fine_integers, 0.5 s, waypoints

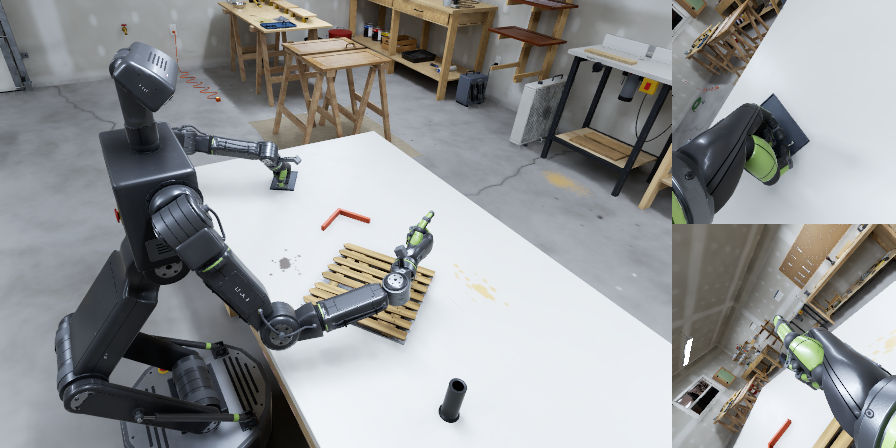R 619 -248 235, 25 96 11, 95 -26 14, 0, tips 68 93 79, 22 37 69, 6 32 58, -11 29 56, -27 37 69. L 532 411 10, 3 -3 -100, -66 -75 0, 0, tips 17 -37 106, 18 -58 108, 7 -43 74, -10 -40 66, -22 -39 59. Base. Camera -56 -1004 942, 41 70 -59, 88 -48 4
61943,-24846,23482,-12546,-11215,-15592,0,6808,9335,7922,2156,3675,6856,550,3154,5846,-1144,2891,5564,-2746,3673,6876,53241,41090,1026,29196,-11097,619,0,1698,-3687,10582,1835,-5798,10764,660,-4311,7361,-976,-3999,6563,-2163,-3900,5950,0,0,0

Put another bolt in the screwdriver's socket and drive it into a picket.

61937,-24841,23530,-12607,-11276,-15563,21,6472,9523,7938,2177,3822,6397,536,3570,5613,-1117,3137,5234,-2728,3864,6731,53440,40967,682,29192,-11095,625,36,1691,-3694,10581,1806,-5782,10760,655,-4248,7293,-977,-3957,6538,-2152,-3893,5950,-6,41,2
